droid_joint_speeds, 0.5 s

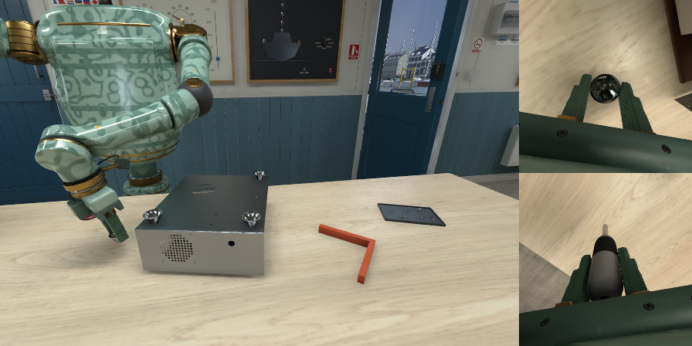R joints 112 54 -99 114 -116 109 57, 430 -244 330, 1 0 -100, 54 84 0, 31. L joints 66 9 -85 65 101 -110 47, 469 75 50, -15 16 -98, 72 70 0, 35. Torso joints 363. Base. Camera 979 330 364, -93 13 -35, 15 99 -1

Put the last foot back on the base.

[0.00, 0.00, 0.00, 0.00, 0.00, 0.00, 0.00, 1.00, 0.28, 0.50, -0.09, 0.95, 0.51, -0.30, 0.72, 0.73, 0.000, 0.000, 0.000, 0.000]
